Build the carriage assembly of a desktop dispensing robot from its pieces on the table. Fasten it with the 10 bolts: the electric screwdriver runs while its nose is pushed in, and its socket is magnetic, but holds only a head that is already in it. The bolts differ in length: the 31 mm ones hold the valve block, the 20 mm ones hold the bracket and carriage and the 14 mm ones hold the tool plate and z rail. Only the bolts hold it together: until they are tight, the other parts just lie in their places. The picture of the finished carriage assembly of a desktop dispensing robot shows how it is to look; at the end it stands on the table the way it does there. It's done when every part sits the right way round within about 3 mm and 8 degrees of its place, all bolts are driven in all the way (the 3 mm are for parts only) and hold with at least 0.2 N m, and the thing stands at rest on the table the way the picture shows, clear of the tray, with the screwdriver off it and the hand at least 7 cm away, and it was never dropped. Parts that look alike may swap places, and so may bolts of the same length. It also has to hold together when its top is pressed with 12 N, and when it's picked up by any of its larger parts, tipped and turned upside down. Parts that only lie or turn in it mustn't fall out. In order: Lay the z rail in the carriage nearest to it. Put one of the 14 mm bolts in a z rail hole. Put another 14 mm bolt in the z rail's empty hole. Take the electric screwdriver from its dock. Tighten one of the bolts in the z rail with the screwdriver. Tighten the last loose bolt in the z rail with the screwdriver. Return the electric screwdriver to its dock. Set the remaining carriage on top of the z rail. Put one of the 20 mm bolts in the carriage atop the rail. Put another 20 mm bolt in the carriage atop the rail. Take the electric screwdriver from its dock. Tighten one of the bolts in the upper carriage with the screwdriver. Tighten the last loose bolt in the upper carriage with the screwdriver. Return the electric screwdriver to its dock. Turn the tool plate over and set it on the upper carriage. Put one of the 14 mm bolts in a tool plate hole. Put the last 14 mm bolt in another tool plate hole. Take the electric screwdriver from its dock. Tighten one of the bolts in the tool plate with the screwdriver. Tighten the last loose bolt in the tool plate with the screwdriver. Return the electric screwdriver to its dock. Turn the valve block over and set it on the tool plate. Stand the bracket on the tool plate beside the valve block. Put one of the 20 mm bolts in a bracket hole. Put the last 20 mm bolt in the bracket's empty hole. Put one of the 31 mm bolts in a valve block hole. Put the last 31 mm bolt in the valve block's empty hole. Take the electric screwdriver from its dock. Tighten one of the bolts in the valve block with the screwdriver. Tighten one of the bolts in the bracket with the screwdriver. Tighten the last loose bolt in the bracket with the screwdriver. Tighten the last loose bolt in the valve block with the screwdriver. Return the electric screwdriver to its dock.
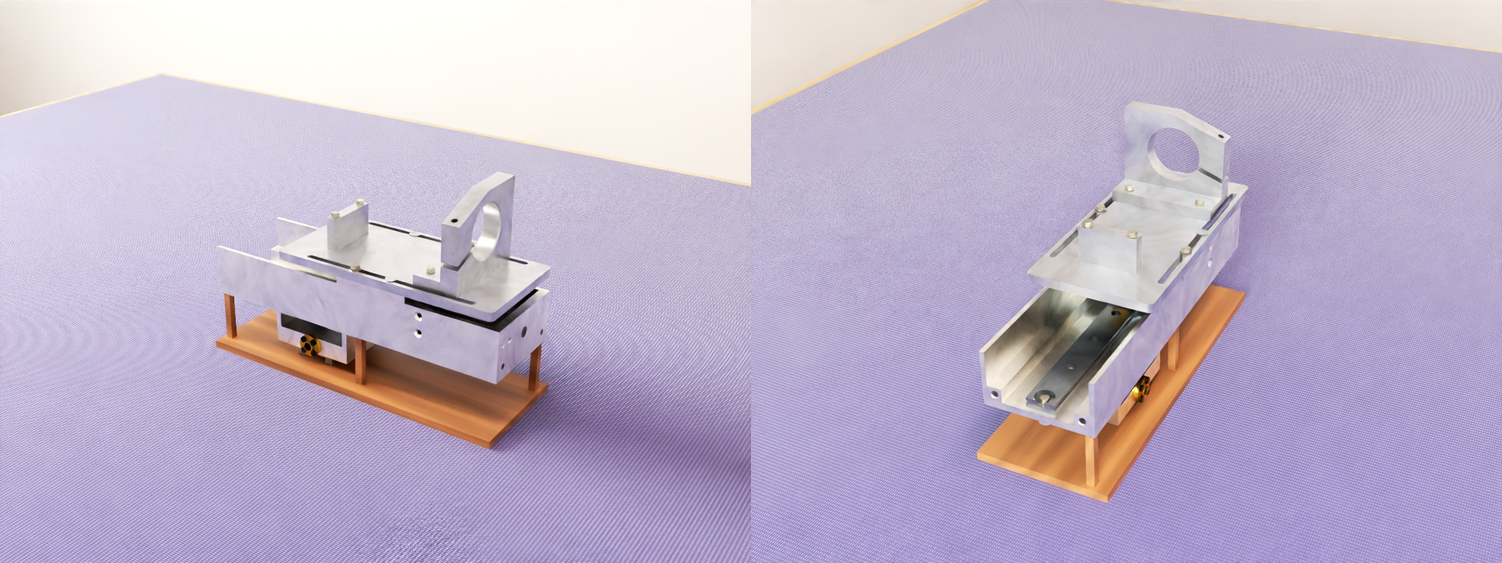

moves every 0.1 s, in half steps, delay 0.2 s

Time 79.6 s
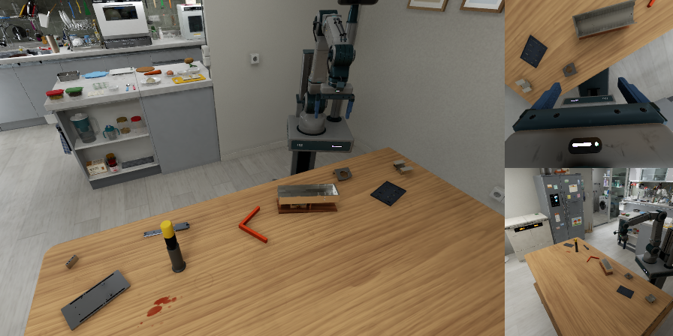C536 R579614492500600499400500508110e582540578

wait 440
R500496500
R500484500e500484500
R500466500e500466500
R500452500e500448500
R500444500e500440500
R500438500e500432500
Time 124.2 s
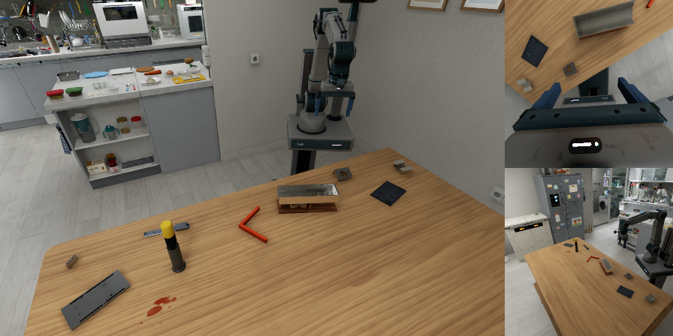C536 R579610492500600499400500508110e582537578

R500434500e499426498
R500438500e499422498
R500446500e499424496
R500458500e501430496
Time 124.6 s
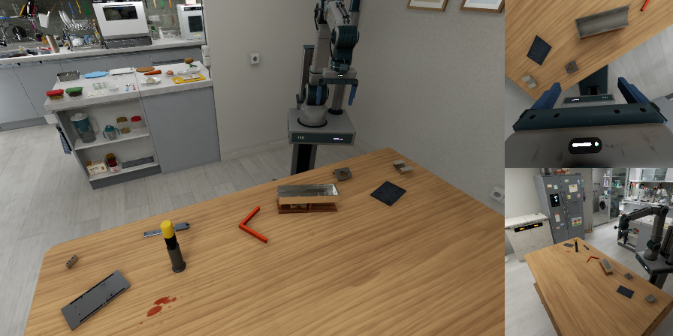C536 R579598492500600499400500508110e582527578

R498472501e501444496
R498490501
hold
hold
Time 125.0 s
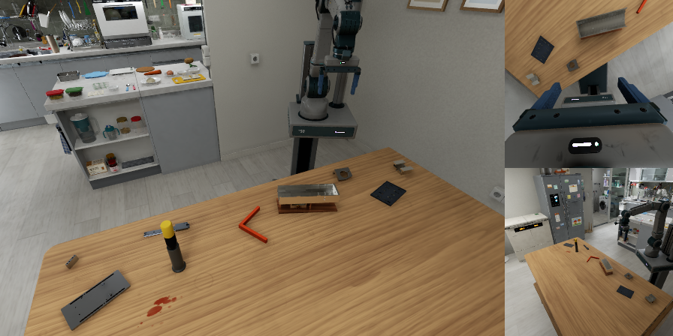C536 R579588492500600499400500508110e582517578

hold
hold
hold
hold
hold
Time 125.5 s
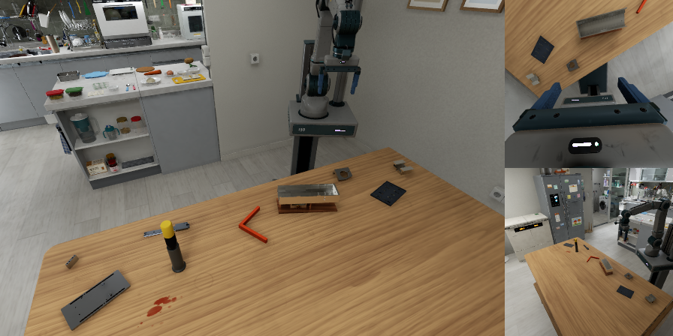C536 R579588492500600499400500508110e582516578

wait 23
B500500499
R496500501 B503500493
R486500502500504500500 B507500481
R471500500500508500500 B513500467
R459500501500512500500 B518499453
R454500504500512500500 B522499443
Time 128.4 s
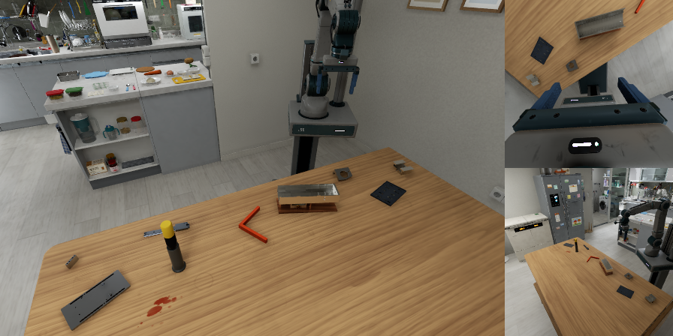C536 R576588491500600499401500511110e582516577

R456500508500512500500 B526498434
R463500510500510500500 B529498428
R471500508500508500500 B531498422
R477500508500506500500 B532498419
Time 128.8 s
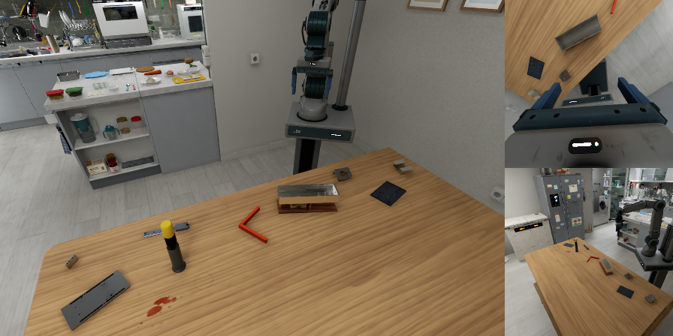C536 R554588488500600499405500530110e576516570

R484500509500504500500 B532497417
R489500507 B532497418
R496500501 B530498423
R505500497 B528498431
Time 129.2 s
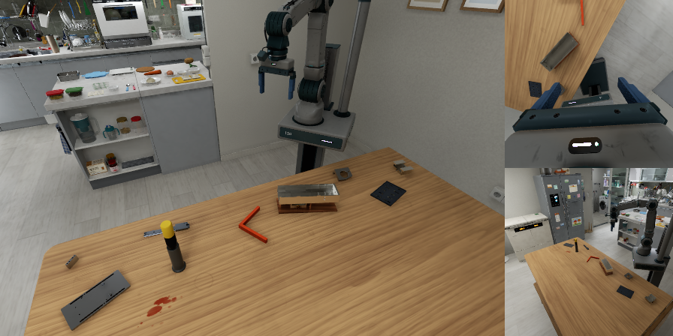C536 R518588488500600499418500558110e566516560

R514500490500496500500 B525498437
R517500487500494500500 B522498445
R520500482500492500500 B517499458
R527498476500490500500 B512499471
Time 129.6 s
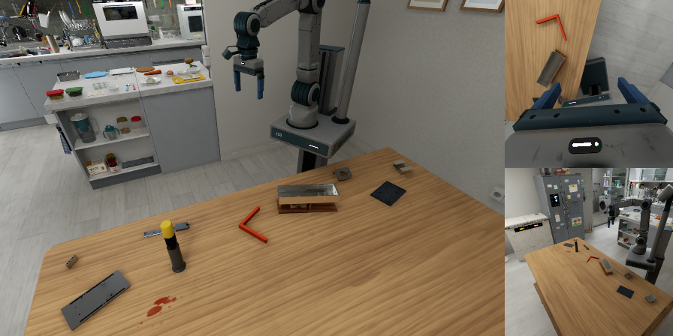C536 R495588492500600500432500573110e556516553

R531498471500488500500 B506499484
R531498469500488500500
R528500474500490500500
R524500481500492500500
